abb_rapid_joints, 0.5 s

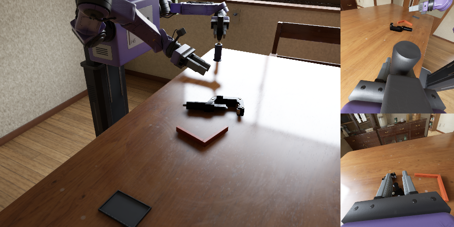R joints 133 34 45 142 -125 -90 -30, 492 -114 179, 93 3 -37, 3 -100 0, 30. L joints 113 124 67 115 -12 -90 -54, 352 392 151, 35 -84 -41, -92 -39 0, 36. Torso joints 639. Camera 880 -1028 600, -43 73 -53, 87 50 -1
T_ROB_R: MoveAbsJ [133.1,34.4,45.0,141.7,-125.4,-89.8,-30.0], vmax, fine, tool0;
T_ROB_R: g_MoveTo 30.0;
T_ROB_L: MoveAbsJ [113.1,123.5,67.1,115.2,-11.8,-90.1,-54.0], vmax, fine, tool0;
T_ROB_L: g_MoveTo 36.0;
Set_torso [639.3];

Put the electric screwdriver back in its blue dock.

T_ROB_R: MoveAbsJ [133.1,34.4,45.0,141.7,-125.4,-89.9,-30.0], vmax, fine, tool0;
T_ROB_L: MoveAbsJ [113.1,123.8,65.0,114.9,-12.8,-89.1,-56.1], vmax, fine, tool0;
T_ROB_L: g_MoveTo 26.2;
